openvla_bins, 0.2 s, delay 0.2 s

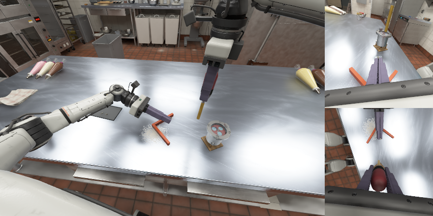R 141 -48 400, 0 71 71, 47 -62 62, 36. L 26 54 564, 88 47 6, -16 43 -89, 2. Base. Head 18 45. Camera 509, 0 -71 -71

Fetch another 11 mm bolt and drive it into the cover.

128 128 128 128 128 128 51 151 136 123 146 143 120 0 128 128 128 128 128
